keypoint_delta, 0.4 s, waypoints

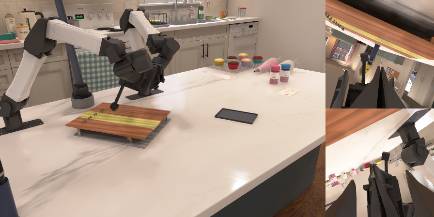R -99 329 1026, 30 43 85, -88 -22 42, 70. L -78 347 1057, -46 42 -78, 89 22 -40, 2. Camera 1209, -1 37 93, 100 3 0

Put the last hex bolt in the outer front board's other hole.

R502501502501499499501500500 L494502503493497503501499500
